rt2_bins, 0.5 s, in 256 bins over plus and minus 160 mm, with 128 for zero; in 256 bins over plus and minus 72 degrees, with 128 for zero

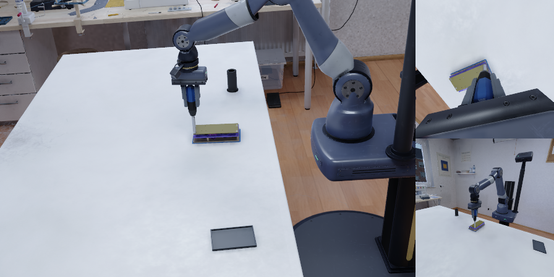R 563 -85 148, 0 4 -100, 99 -16 0, 28. Base. Camera 446 1427 900, 4 -86 -51, -100 0 -8

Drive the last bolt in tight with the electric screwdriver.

0 128 107 128 152 128 128 255 128 128 128
